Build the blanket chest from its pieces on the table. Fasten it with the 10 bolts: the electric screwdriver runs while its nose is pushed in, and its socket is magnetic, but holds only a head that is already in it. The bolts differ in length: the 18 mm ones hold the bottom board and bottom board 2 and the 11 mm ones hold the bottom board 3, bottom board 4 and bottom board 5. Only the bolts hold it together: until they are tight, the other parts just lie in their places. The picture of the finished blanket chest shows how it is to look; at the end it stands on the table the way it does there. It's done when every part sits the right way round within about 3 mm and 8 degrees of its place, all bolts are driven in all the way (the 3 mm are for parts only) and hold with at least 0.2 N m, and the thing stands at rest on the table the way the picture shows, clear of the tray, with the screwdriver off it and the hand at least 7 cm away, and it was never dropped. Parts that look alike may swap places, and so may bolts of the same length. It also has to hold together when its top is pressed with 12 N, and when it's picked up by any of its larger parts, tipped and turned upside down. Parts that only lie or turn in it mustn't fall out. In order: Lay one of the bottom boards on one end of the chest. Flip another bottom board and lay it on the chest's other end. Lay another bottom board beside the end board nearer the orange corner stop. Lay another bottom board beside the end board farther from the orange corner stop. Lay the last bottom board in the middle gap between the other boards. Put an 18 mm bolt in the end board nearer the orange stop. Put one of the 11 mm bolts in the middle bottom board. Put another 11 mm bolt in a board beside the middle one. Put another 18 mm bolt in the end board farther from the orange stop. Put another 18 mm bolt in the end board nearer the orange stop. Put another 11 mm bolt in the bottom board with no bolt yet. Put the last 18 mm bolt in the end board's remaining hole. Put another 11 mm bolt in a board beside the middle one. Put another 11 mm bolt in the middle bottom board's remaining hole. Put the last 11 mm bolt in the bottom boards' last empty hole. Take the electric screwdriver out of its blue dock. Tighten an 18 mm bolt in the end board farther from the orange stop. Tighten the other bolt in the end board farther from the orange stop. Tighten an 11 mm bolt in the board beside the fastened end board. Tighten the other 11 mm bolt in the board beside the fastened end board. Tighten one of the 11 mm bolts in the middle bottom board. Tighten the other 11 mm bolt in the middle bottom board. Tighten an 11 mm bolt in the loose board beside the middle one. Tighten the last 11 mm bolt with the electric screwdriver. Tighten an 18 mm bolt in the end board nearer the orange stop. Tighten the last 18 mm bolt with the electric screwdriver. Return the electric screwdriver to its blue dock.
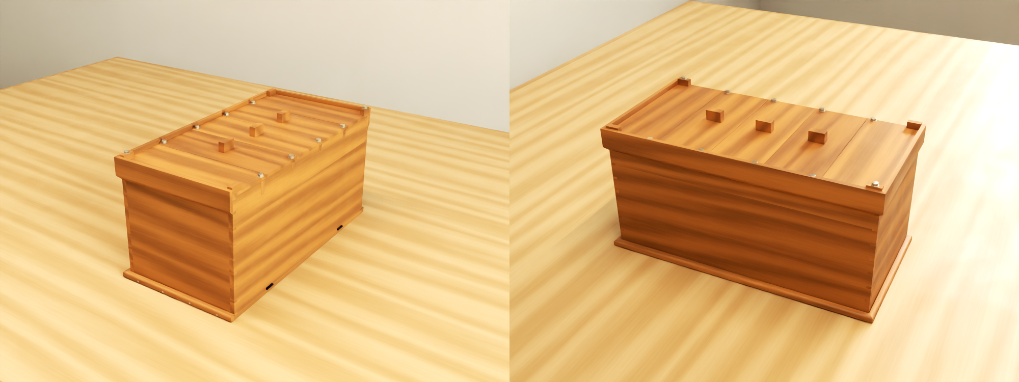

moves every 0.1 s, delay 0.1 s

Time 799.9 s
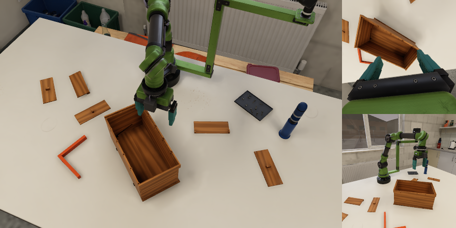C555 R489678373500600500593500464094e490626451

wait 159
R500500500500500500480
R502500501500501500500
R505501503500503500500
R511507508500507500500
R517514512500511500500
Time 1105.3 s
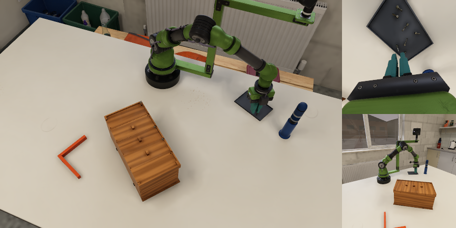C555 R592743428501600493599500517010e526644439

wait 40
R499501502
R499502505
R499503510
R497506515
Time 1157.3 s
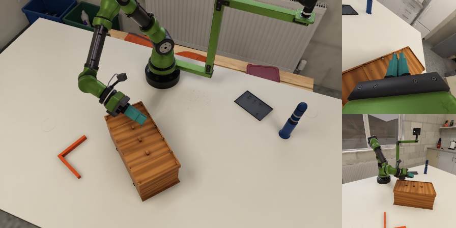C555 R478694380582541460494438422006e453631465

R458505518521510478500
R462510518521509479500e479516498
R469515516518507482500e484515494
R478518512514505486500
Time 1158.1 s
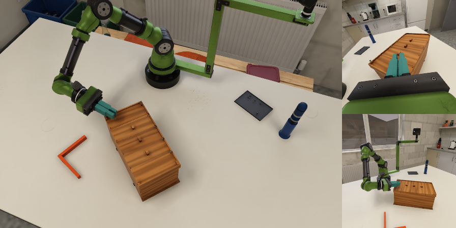C555 R450703392588519456455500411006e437643465

hold
hold
hold
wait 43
R499500499
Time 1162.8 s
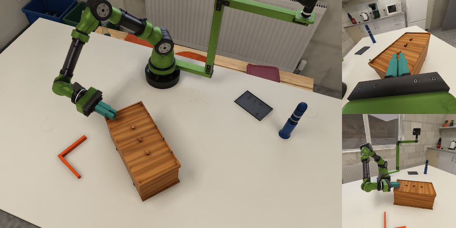C555 R450703392588519456455500411006e437643465

R497500496
R495500491
R493500486
R493501485500501500500
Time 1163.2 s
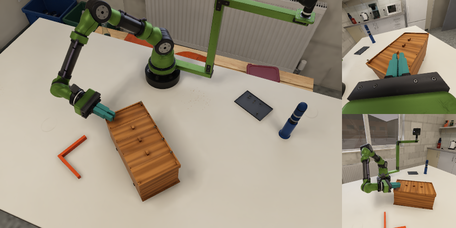C555 R448703390588519456455500410006e436645464

R494503488
R496504493
R498504497
R499504499
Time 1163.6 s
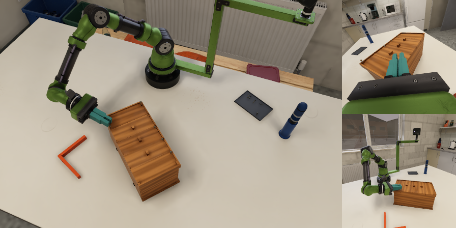C555 R446705385588519456455500411006e434648461

R500503500
R500502500
hold
R499501500
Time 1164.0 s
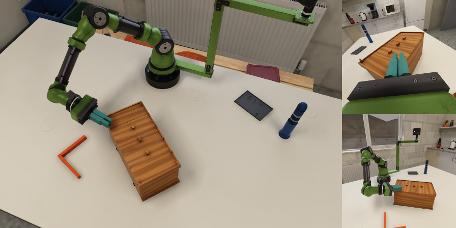C555 R446706385587519455455500411006e434649460

hold
R501500499
hold
R502500500
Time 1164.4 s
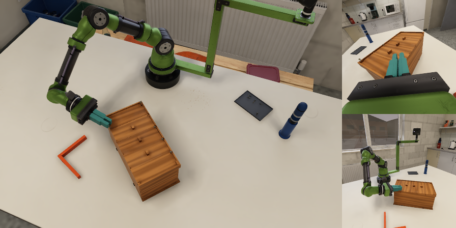C555 R446706385587519456455500411006e434649460

hold
R501500501
R500501502
hold
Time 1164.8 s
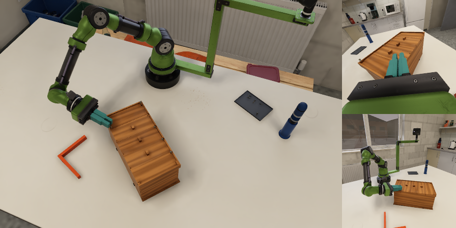C555 R447706385587519456455500411006e434649460

R498501501
R498501500
R498501499
hold
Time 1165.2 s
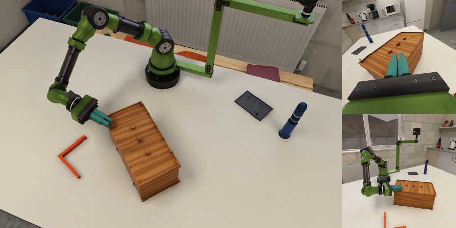C555 R446706385588519456455500411006e433649461

R500501499
hold
R501502500
hold
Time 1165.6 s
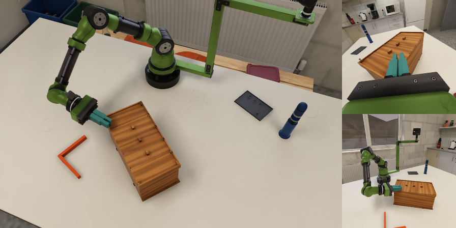C555 R446706385588519455455500411006e433649460

hold
hold
hold
hold
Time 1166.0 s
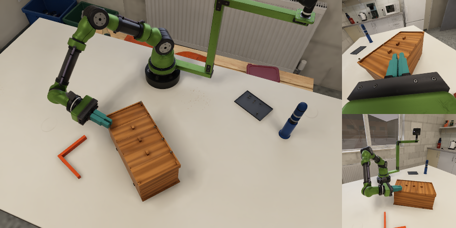C555 R446707385587519455455500411006e433649460

hold
hold
hold
hold
